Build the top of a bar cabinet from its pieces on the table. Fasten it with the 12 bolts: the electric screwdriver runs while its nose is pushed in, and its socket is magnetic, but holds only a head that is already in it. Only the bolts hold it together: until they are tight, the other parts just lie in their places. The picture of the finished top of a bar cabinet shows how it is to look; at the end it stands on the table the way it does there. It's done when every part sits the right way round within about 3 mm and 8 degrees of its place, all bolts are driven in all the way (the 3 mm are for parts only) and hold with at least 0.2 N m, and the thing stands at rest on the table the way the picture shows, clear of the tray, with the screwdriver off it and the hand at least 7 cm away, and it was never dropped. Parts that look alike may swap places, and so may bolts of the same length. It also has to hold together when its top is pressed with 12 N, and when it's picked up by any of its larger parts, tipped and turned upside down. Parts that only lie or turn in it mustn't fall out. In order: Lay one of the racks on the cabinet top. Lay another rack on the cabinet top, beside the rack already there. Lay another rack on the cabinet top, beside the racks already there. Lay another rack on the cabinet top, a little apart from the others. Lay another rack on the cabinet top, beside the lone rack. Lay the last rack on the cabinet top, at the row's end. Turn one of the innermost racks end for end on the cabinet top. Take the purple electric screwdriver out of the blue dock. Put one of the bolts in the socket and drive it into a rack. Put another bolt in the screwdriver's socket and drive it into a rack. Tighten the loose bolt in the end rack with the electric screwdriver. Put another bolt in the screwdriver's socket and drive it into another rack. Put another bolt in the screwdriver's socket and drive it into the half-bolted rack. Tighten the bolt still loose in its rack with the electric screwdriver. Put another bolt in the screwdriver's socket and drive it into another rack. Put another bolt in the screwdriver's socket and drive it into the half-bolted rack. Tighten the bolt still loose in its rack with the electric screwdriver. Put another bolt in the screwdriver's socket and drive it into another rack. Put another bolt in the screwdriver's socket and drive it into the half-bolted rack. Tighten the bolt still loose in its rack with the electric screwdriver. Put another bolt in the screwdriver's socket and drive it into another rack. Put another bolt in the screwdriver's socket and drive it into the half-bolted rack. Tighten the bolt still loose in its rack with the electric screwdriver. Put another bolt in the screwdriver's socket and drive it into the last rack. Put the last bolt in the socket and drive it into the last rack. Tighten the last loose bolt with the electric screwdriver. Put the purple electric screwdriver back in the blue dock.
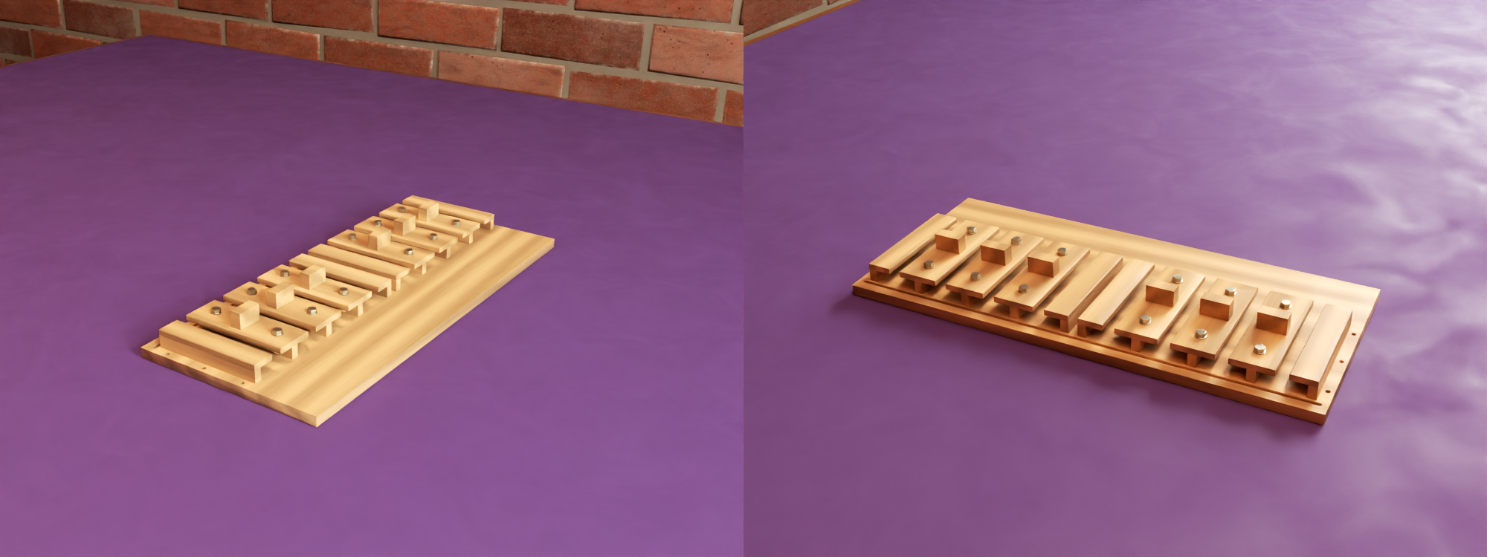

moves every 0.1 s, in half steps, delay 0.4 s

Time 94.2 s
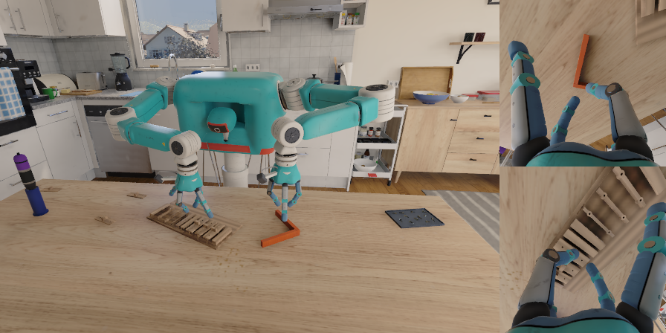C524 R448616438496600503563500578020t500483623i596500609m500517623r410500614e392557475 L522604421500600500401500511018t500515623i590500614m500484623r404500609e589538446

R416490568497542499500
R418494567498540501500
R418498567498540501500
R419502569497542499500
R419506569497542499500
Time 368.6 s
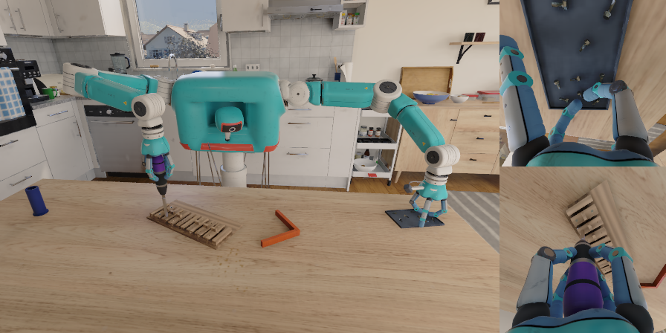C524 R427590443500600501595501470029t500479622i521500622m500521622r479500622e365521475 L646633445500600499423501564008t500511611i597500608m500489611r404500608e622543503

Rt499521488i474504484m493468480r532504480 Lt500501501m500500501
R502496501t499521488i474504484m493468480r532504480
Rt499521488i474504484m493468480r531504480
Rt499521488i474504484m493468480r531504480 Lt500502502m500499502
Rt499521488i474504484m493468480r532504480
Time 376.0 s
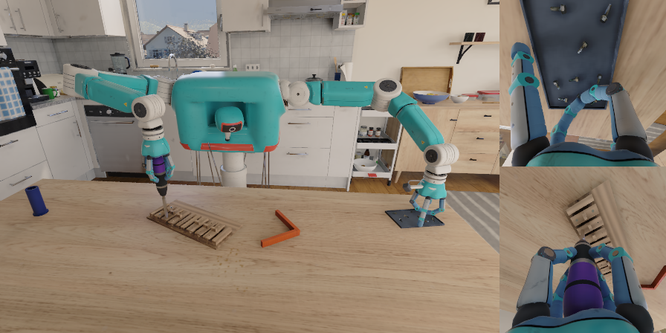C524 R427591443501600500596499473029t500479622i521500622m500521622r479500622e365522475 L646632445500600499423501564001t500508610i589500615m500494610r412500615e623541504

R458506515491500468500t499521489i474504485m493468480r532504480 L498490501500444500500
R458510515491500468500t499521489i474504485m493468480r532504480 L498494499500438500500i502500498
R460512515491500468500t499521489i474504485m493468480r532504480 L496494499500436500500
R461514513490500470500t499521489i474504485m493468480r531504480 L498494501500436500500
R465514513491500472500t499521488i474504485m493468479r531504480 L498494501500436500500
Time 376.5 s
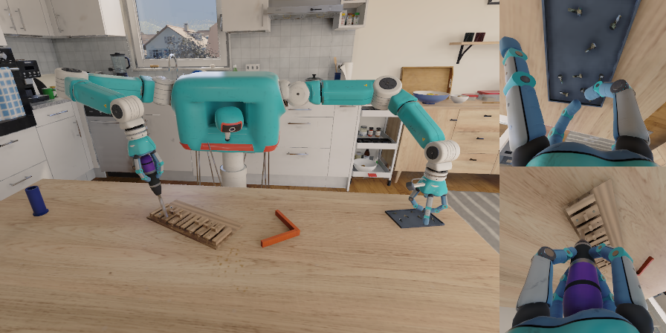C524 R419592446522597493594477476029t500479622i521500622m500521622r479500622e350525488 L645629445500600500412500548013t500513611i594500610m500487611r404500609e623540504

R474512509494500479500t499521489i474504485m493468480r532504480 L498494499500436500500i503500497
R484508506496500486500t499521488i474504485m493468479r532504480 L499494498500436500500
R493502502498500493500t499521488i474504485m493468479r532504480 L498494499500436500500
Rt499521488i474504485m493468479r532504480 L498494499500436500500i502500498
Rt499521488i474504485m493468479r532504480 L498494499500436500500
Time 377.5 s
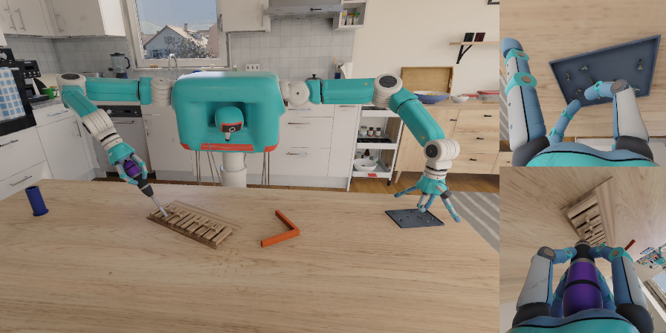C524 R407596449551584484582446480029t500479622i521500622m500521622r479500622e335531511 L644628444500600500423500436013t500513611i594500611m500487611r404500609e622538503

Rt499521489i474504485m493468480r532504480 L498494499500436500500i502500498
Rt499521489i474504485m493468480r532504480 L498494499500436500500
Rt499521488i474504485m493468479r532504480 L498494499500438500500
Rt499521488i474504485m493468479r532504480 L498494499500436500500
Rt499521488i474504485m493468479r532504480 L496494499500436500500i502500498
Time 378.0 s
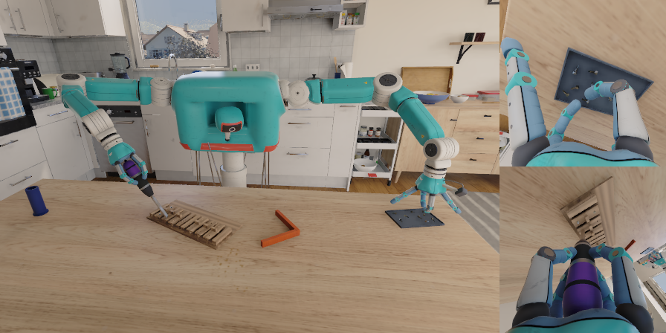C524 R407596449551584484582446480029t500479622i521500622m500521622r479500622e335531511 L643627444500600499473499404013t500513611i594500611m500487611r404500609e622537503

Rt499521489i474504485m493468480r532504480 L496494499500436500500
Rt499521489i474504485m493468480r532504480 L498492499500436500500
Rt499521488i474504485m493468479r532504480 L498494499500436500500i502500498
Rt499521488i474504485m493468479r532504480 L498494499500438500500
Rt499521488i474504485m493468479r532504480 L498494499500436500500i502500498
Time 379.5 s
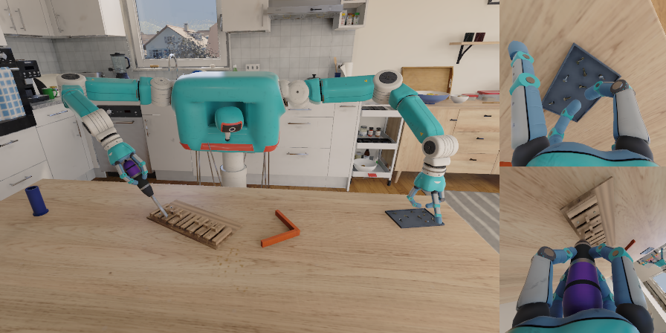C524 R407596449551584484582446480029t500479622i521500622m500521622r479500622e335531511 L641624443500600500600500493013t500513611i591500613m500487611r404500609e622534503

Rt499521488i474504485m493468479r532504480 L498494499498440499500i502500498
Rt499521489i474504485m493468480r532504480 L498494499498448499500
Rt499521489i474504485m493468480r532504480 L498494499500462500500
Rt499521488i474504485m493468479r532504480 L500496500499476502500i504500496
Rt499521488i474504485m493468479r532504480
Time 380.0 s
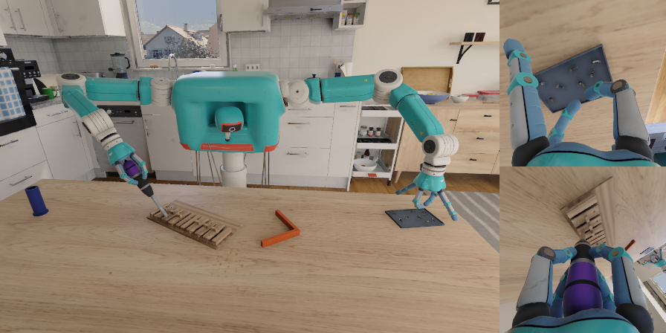C524 R407596449551584484582446480029t500479622i521500622m500521622r479500622e335531511 L640623442500600500587500550013t500513611i593500612m500487611r404500609e622534502

Rt499521488i474504485m493468479r532504480 L501498502500498500500
Rt499521489i474504485m493468480r532504480 L499496502
Rt499521489i474504485m493468480r532504480
Rt499521489i474504485m493468480r532504480
Rt499521488i474504485m494468479r532504480
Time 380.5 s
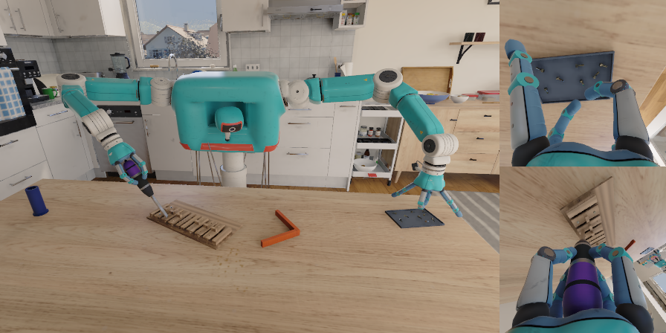C524 R407596449551584484582446480029t500479622i521500622m500521622r479500622e335531511 L640623442500600499571501570013t500513611i592500612m500487611r404500609e622533503

Rt499522488i474504485m494468479r532504480
Rt499522488i474504485m494468479r532504480
Rt499521489i474504485m494468480r532504480
Rt499521489i474504485m493468480r532504480
Rt499521488i474504485m494468479r532504480
Rt499522488i474504485m494468479r532504480
Rt499522488i474504485m494468479r532504480
Rt499522489i474504485m494468480r532504480
Rt499521489i474504485m494468480r532504480
Rt499522488i474504485m494468479r532504479
Rt499522488i474504485m494468479r532504480
Rt499522488i474504485m494468479r532504480
Rt499522488i474504485m494468479r532504480
Rt499522488i474504485m494468479r532504479
Rt499522488i474504485m494468479r532504479
Rt499522488i474504485m494468479r532503480
Rt499522488i474504485m494468479r532503480
Rt499522488i474504485m494468479r532503480
Rt499522488i474504485m494468479r532503479
Rt499522488i474504485m494468479r532503479
Rt499522488i474504485m494468479r532503480
Rt499522488i474504485m494468479r532503480
Rt499522488i474504485m494468479r532503480
Rt499522488i474504485m494468479r532503479 L500498500
Rt499522488i474504485m494468479r532503479 L500500500500508500500
Rt499522488i474504485m494468479r532503480 L500504500500520500500
Rt499522488i474504485m494468479r532503480 L502508501500538500500
Rt499522488i474504485m494468479r532503480 L500512500500552500500
Rt499522488i474504485m494468479r532503479 L500514500500560500500
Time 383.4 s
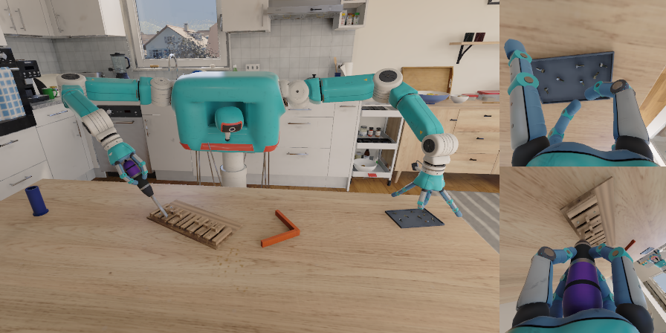C524 R407596449551584484582446480029t500479623i521500622m500521622r479500622e335531511 L640623442500600499572500570013t500513611i592500612m500487611r404500609e622533503

Rt499522488i474504485m494468479r532503479 L501516498500562500500
Rt499522488i474504485m494468479r532503480 L501522498500552500500
Rt499522488i474504485m494468479r532503480 L500528500500536500500
Rt499522488i474504485m494468479r532503480 L500524500500518500500e498512491
Rt499522488i474504485m494468479r532503479 L499520502
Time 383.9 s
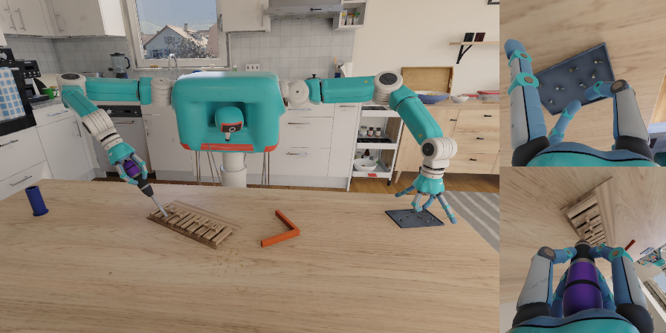C524 R407596449551584484582446480029t500479623i521500622m500521622r479500622e335531511 L640626442500600499592500539013t500513611i592500612m500487611r404500609e622536502

Rt499522488i474504485m494468479r532503479 L500514500
Rt499522488i474504485m494468479r532503479 L499514502
Rt499522488i474504485m494468480r532503480 L502504501
Rt499522488i474504485m494468480r532503480 L502502501
Rt499522488i474504485m494468479r532503480
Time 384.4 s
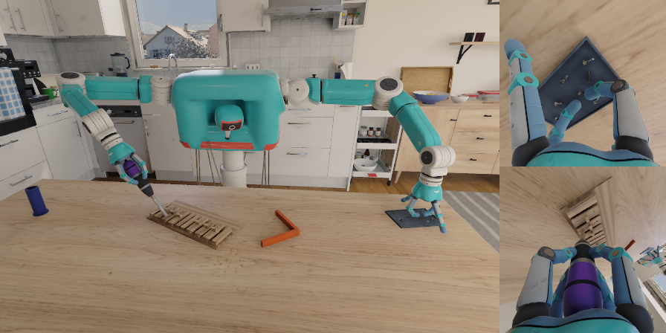C524 R407596449551584484582446480029t500479623i521500622m500521622r479500622e335530510 L640632441500600499599500511013t500513611i592500612m500487611r404500609e621540500

Rt499522488i474504485m494468479r532503479
Rt499522488i474503485m494468479r532503479 L499502502
Rt499522488i474503485m494468479r532503479 Lt500501501m500499501
Rt499522488i474503485m494468479r532503480
Rt499522488i474503485m494468479r532503480 Lt500500501m500500501
R502494501t499522488i474503485m494468480r532503480 Lt500496501m500504501
R499492502t499522488i474503485m494468479r532503479
R497486503t499522488i474503485m494468479r532503479 Lt500496501m500504501
R493480504t499522488i474503485m494468479r532503479 Lt500496501m500504501
R491476503t499522488i474503485m494468479r532503479 Lt500496501m500504501
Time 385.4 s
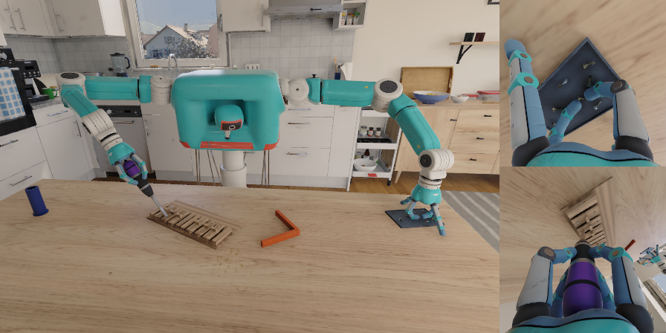C524 R407596449551584484582446480029t500479623i521500622m500521622r479500622e335530511 L640635441500600499599500512012t500513611i592500612m500487611r404500609e621542500

R489476503t499522488i474503485m494468479r532503479 Lt500496501m500504501
R491480503t499522488i474503485m494468479r532503479 Lt500500499m500501500
R495484503t499522488i474503485m494468479r532503479 Lt500499498i503500497m500504497r502500501
Rt499522488i474503485m494468479r532503479 Lt500498497i501500499m500505495r504500503
Rt499522488i474503485m494468479r532503479 Lt500497498i499500500m500505497r505500504
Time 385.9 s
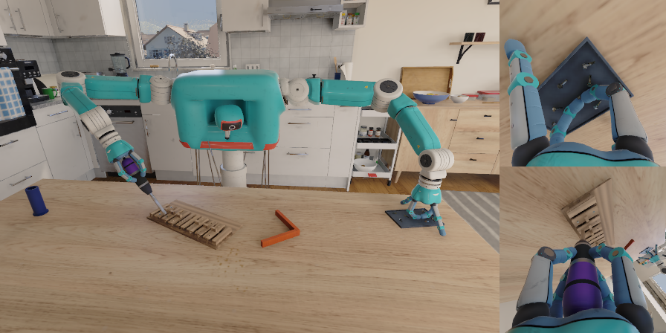C524 R406594450551584484582446480029t500479623i521500622m500521622r479500622e334529512 L640635441500600499599500512000t500506611i592500612m500493611r404500609e621541500

R499494502t499522488i474503485m494468479r532503479 Li499500501r505500504
Rt499522488i474503485m494468479r532503479 Lt500496498i499500501m500505497r505500504
Rt499522488i474503485m494468479r532503479 L500500500i498500501m500506496r505500504
Rt499522488i474503485m494468479r532503479 L500496500t500495497i497500502m500507495r506500504
Rt499522488i474503485m494468479r532503479 L499492502i496500503
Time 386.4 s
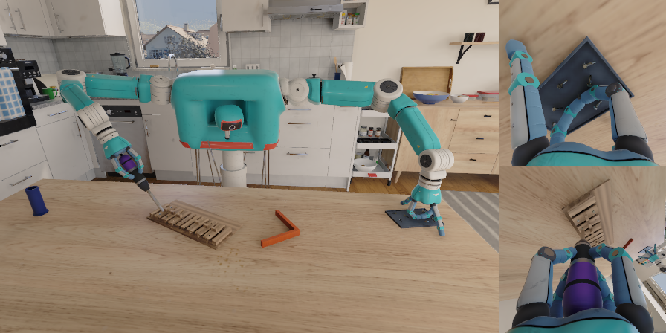C524 R405592450551584484582446480029t500479623i521500622m500521622r479500622e334528514 L640635441500600500599500512000t500506610i591500613m500494610r407500611e621542500

Rt499522488i474503485m494468479r532503479 L499488502i494500504r506500504
Rt499522488i474503485m494468479r532503479 L499486502i494500504m500508495r506500503
Rt499522488i474503485m494468479r532503479 L500484500i496500502r506500503
Rt499522488i474503485m494468479r532503479 Li496500502r506500503
Rt499522488i474503485m494468479r532503479 L502494501i497500502r505500503
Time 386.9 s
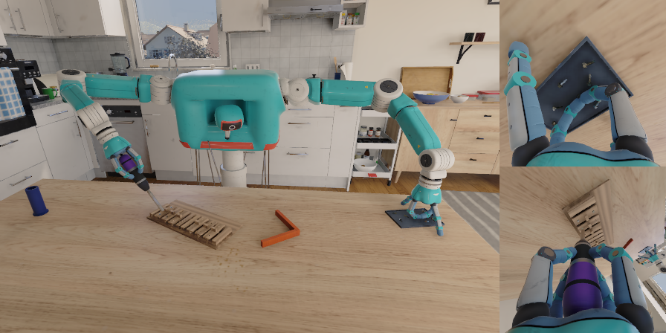C524 R404592450551584484582446480029t500479623i521500622m500521622r479500622e334528514 L640634441500600500599500512000t500505610i589500615m500494610r413500616e621541500

Rt499522488i474503485m494468479r532503479 Li495500502r504500502
Rt499522488i474503485m494468479r532503479 Li496500502r503500502
Rt499522488i474503485m494468479r532503479 L499496502i498500501r502500501
Rt499522488i474503485m494468479r532503479 Li497500501m500507495
Rt499522488i474503485m494468479r532503479 Lt500496497m500506495
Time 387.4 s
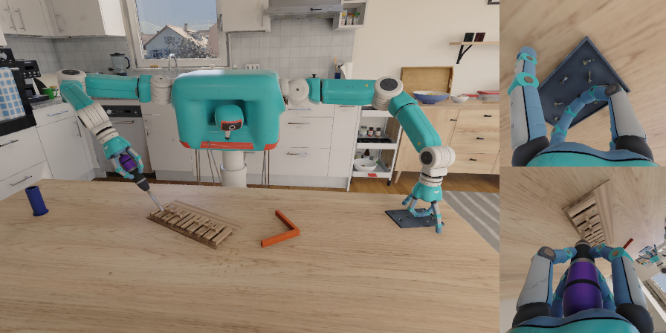C524 R404592450551584484582446480029t500479623i521500622m500521622r479500622e334528514 L640632441500600500599500512000t500505611i582500619m500495611r421500620e622540500

Rt499522488i474503485m494468479r532503479 Lt500497498i498500501m500505496
Rt499522488i474503485m494468479r532503479 Lr499500499
Rt499522488i474503485m494468479r532503479 Lt500498498i502500499m500504497r498500499
Rt499522488i474503485m494468479r532503479 Li503500499r496500498
Rt499522488i474503485m494468479r532503479 Li504500498r496500498
Rt499522488i474503485m494468479r532503479 Li504500498m500503497r496500498
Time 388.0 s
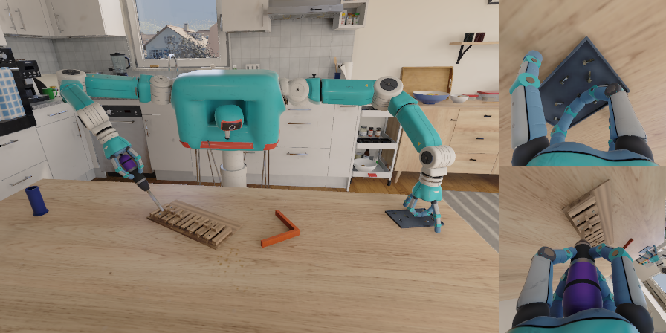C524 R404592450551584484582446480029t500479623i521500622m500521622r479500622e334528514 L640632441500600500599500512000t500505611i576500622m500494611r424500622e622540500

Rt499522488i474503485m494468479r532503479 Lt500498499i503500498r496500498
Rt499522487i474503485m494468479r532503479 Li503500498
Rt499522487i474503485m494468479r532503479 L499492502
Rt499522488i474503485m494468479r532503479 L499486502i502500499r498500499
Rt499522488i474503485m494468479r532503479 L499476502
Rt499522488i474503485m494468479r532503479 L498464501500502500500
Rt499522488i474503485m494468479r532503479 L489462501499512502500
Rt499522488i474503485m494468479r532503479 L479468502500526506500
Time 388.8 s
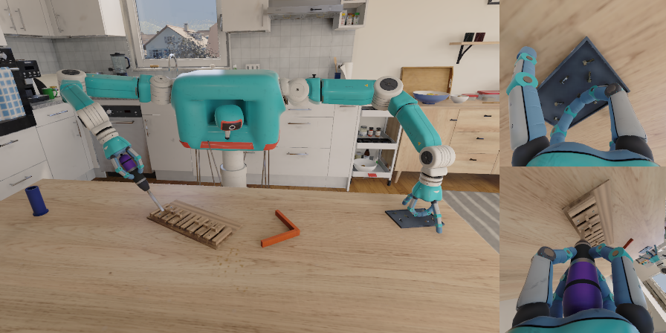C524 R405592450551584484582446480029t500479622i521500622m500521622r479500622e334528514 L640632441500600500599500512000t500505611i582500618m500494611r418500619e622539500

Rt499522488i474503485m494468479r532503479 L465476506500542508500
Rt499522488i474503485m494468479r532503479 L454484507499554510500
Rt499522488i474503485m494468479r532503479 L448488508499560512500
Rt499522488i474503485m494468479r532503479 L444492506497564512500
Rt499522488i474503485m494468479r532503479 L446492507494564513500
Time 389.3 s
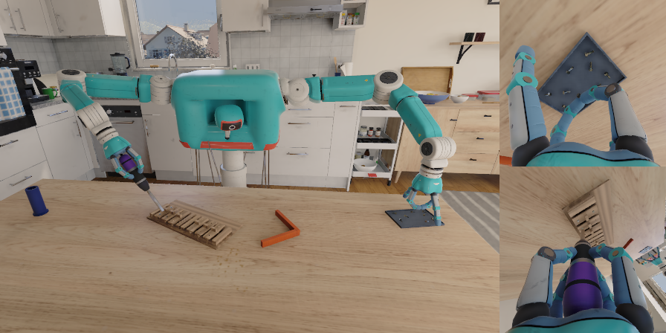C524 R404592450551584484582446480029t500479622i521500622m500521622r479500622e334528514 L637625442498600500600502502000t500505611i584500618m500494611r417500618e622534502

Rt499522488i474503485m494468479r532503479 L445490509494564513500
Rt499522488i474503485m494468479r532503479 L445490509494562513500
Rt499522488i474503485m494468479r532503479 L444490506492562514500r499500499
Rt499522488i474503485m494468479r532503479 L444490506490562514500
Rt499522488i474503485m494468479r532503479 L446490507488562513500
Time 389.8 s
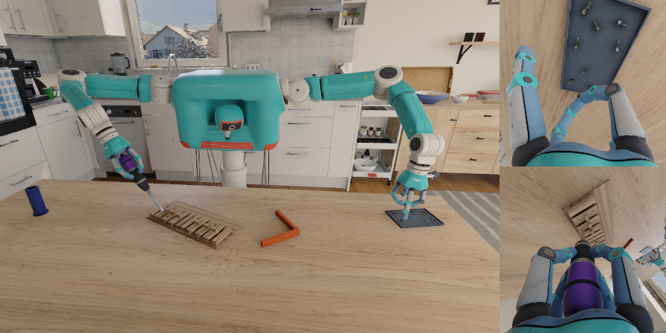C524 R405592450551584484582446480029t500479622i521500622m500521622r479500622e334528514 L623622443488599501586510449000t500505611i584500618m500494611r417500618e622530504

Rt499522488i474503485m494468479r532503479 L446490507487562515500
Rt499522488i474503485m494468479r532503479 L446490507485562514500
Rt499522488i474503485m494468479r532503479 L445490509483560514500
Rt499522488i474503485m494468479r532503479 L443490508483560516500
Rt499522488i474503485m494468479r532503479 L444490506481562515500
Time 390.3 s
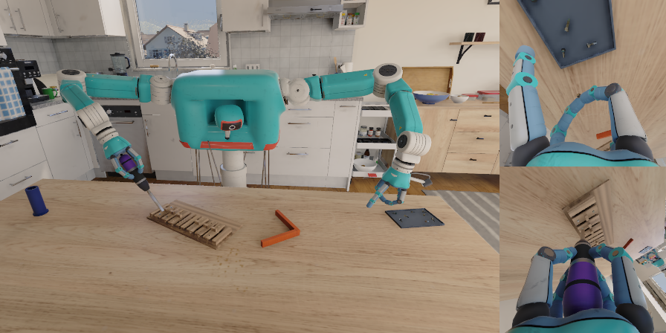C524 R405592450551584484582446480029t500479622i521500622m500521622r479500622e334528514 L610621445479598503547512413000t500505611i584500618m500494611r416500617e622529505

Rt499522488i474503485m494468479r532503479 L444492506481562515500
Rt499522488i474503485m494468479r532503479 L446490507479560515500
Rt499522488i474503485m494468479r532503479 L445490509477558514500
Rt499522488i474503485m494468479r532503479 L443490508477558516500
Rt499522488i474503485m494468479r532503479 L444492506477556516500
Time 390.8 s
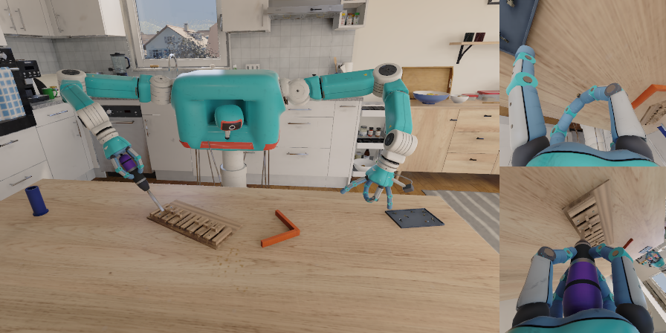C524 R404592450551584484582446480029t500479622i521500622m500521622r479500622e334528514 L593619446467594504486499401000t500505611i584500618m500494611r416500617e622529505

Rt499522488i474503485m494468479r532503479 L446492507475556515500
Rt499522488i474503485m494468479r532503479 L446490507473556515500
Rt499522488i473503485m494468479r532503479 L445490509470556516500
Rt499522488i473503485m494468479r532503479 L446492507470556516500
Rt499522488i473503485m494468479r532503479 L446492507468554516500
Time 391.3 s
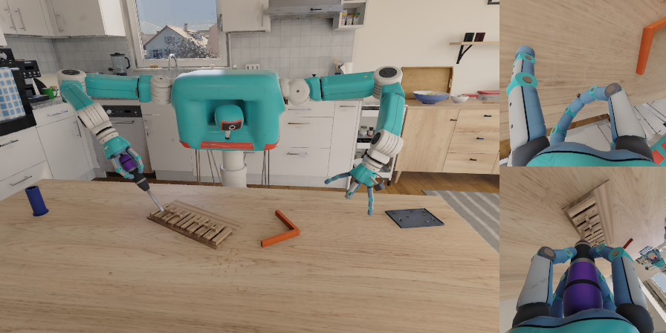C524 R404592450551584484582446480029t500479622i521500622m500521622r479500622e334528514 L578617448457590506438475425000t500505611i584500618m500494611r416500617e622532504

Rt499522488i473503485m494468480r532503479 L446490507468554516500
Rt499522488i473503485m494468480r532503479 L445490509468552516500e499520489
Rt499522488i473503485m494468480r532503479 L445492509466552517500
Rt499522488i473503485m494468480r533503479 L446492507464552516500
Rt499522488i473503485m494468480r532503479 L444492506464552516500
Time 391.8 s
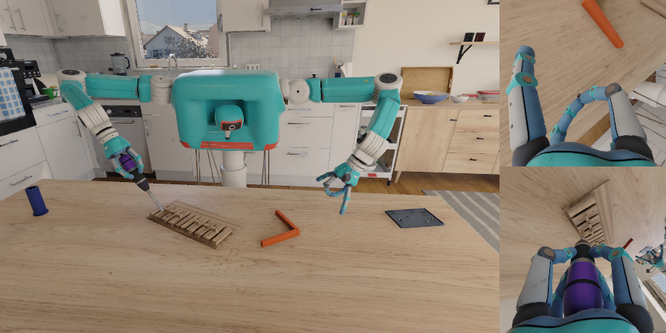C524 R405592450551584484582446480029t500479622i521500622m500521622r479500622e334528514 L562615450448585506417451475000t500505611i584500618m500494611r416500617e622537503

Rt499522488i473503484m494468479r532503479 L444492506461550518500
Rt499522487i473503484m494468479r532503479 L443492508461548518500
Rt499522487i473503484m494468479r532503479 L445492509461548518500
Rt499522487i473503484m494468479r532503479 L446490507459548517500
Rt499522487i473503484m494468479r532503479 L446490507458546517500
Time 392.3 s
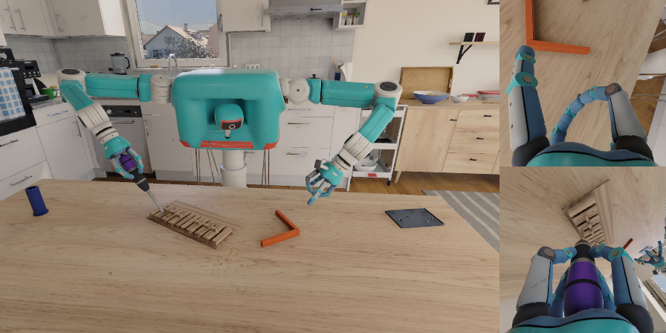C524 R404592450551584484582446480029t500479622i521500622m500521622r479500622e334527514 L547614451439579508427440532000t500505611i584500618m500494611r416500617e621544500

Rt499522487i473503484m494468479r532503479 L445490509458544517500
Rt499522488i473503484m494468479r532503479 L443492508455544518500
Rt499522488i473503484m494468479r532502479 L444490506455544518500
Rt499522488i473503484m494468479r532502479 L446490505456540516500
Rt499522488i473503484m494468480r532502480 L448492506458538517500
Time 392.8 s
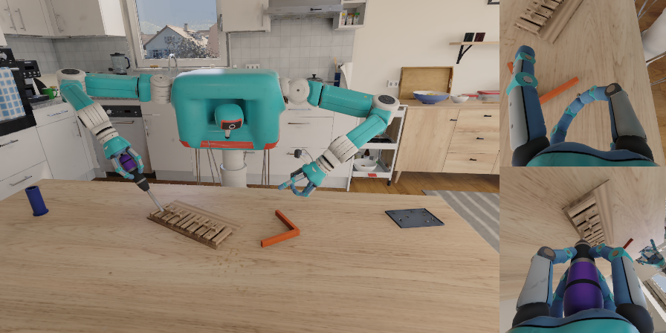C524 R404592450551584484582446480029t500479622i521500622m500521622r479500622e334527514 L532612453431572509461453579000t500505611i584500618m500494611r416500617e619555498

Rt499522488i473503484m494468480r532502480 L458494507464532515500
Rt499522488i473503484m494468479r532502479 L471494506474522509500
Rt499522488i473503484m494468479r532502479 L484494504486510504500
Rt499522488i473503484m494468479r532502479 L495496503495504503500
Rt499522488i473503484m494468480r532502480
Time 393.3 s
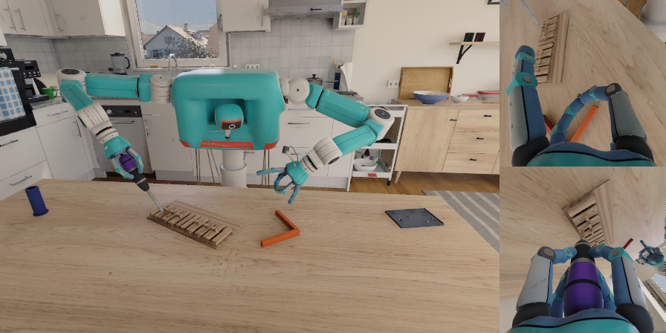C524 R404592450551584484582446480029t500479622i521500622m500521622r479500622e334527514 L517610455424564510502487599000t500505611i584500618m500494611r416500617e614567494

Rt499522488i473503484m494468480r532502480
Rt499522488i473503484m494468480r532502480
Rt499522488i473503484m494468480r532502479 L499496502t500499499
R504494501t499522488i473503484m494468480r532502479
R513490504501500498500t499522488i473503484m494468480r532502480
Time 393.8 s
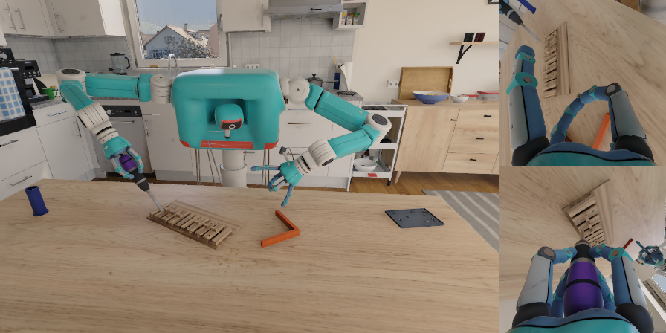C524 R404592450551584484582446480029t500479622i521500622m500521622r479500622e334527514 L513610455422561510513500599000t500505611i584500618m500494611r416500617e612571493

R529486507500500494500t499522488i473503484m494468480r532502480
R549480510500500492500t499522488i473503484m494468480r532502480
R567476513503500490500t499522488i473503484m494468480r532502480
R575474514503500488500t499522488i472503484m495468480r532502479
R580474513502500486500t499522488i472503484m495468480r532502480
R579474515502500486500t499522488i472503484m495468480r532502480
R581476515504500487500t499522488i472503484m495468480r532502480e523502457
